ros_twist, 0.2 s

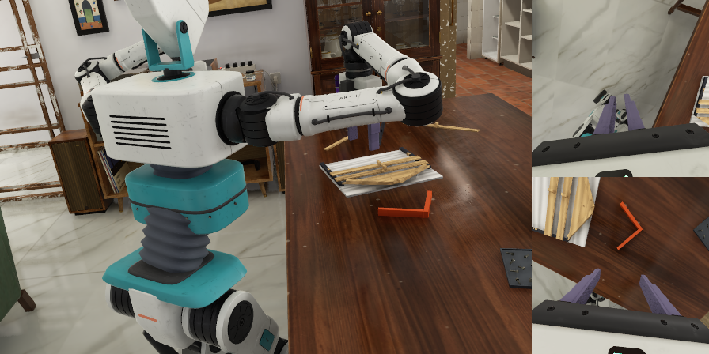R 352 -334 235, 0 0 -100, -60 -80 -1, 91. L 377 241 265, 0 0 -100, 81 -58 0, 20. Base. Camera -803 -823 663, 76 53 -37, 52 -84 -13

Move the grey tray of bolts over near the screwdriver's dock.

right_twist: {linear: {x: -0.053, y: -0.215, z: -0.084}, angular: {x: -0.02, y: 0.00, z: -1.20}}
right_gripper: {position: 0.115}
left_twist: {linear: {x: 0.000, y: 0.000, z: 0.000}, angular: {x: 0.00, y: 0.00, z: 0.00}}
left_gripper: {position: 0.020}
cmd_vel: {linear: {x: 0.000, y: 0.000}, angular: {z: 0.00}}
